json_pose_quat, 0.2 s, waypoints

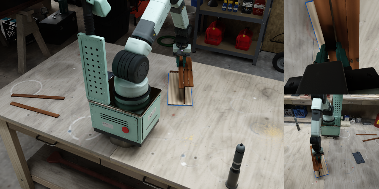R 510 -69 137, 8 2 -100, 37 -93 1, 23. Camera -927 -554 1003, 72 37 -58, 45 -89 -1
{"arm": {"position": [0.510, -0.069, 0.137], "rotation": [0.004, -0.981, -0.189, -0.041], "gripper": 0.023}}

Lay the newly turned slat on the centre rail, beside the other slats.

{"arm": {"gripper": 0.037}}
